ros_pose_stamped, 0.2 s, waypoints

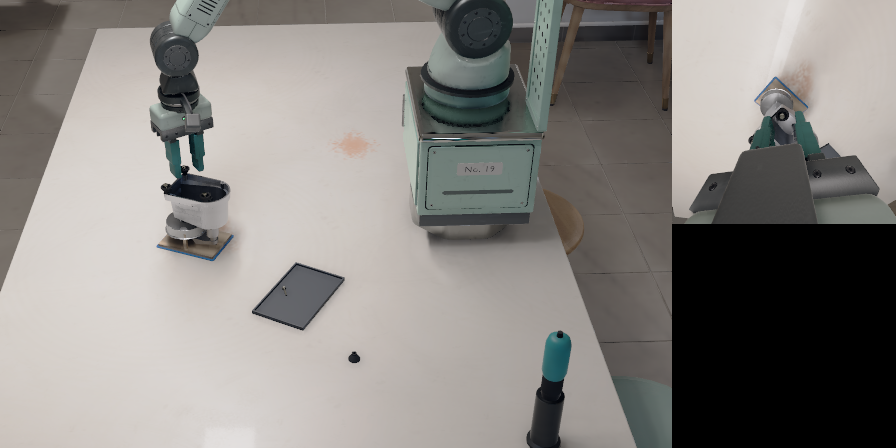R 495 46 142, 0 0 -100, -87 -50 0, 32. Camera 282 1589 1091, -3 -82 -57, -100 4 -1
pose: {position: {x: 0.4951, y: 0.0461, z: 0.1424}, orientation: {x: 0.865, y: -0.501, z: 0.000, w: 0.001}}
gripper: {position: 0.0317}

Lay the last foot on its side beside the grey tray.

pose: {position: {x: 0.4887, y: 0.0598, z: 0.1619}, orientation: {x: 0.870, y: -0.493, z: -0.019, w: -0.006}}
gripper: {position: 0.0367}
